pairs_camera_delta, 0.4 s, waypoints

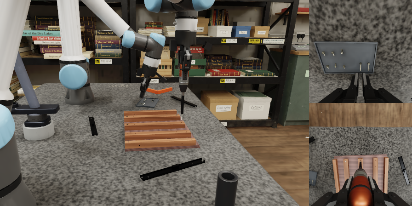R 106 -107 881, -1 96 29, 9 29 -95, 34. L -60 -49 1223, -27 91 32, -17 29 -94, 8. Camera 379, 1 -95 -30

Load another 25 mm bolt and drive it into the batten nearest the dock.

R: position x=+0 y=+8 z=+2 rotation rx=+0.1 ry=-0.2 rz=+0.0 grip=-9 | L: position x=+0 y=+0 z=+0 grip=+1
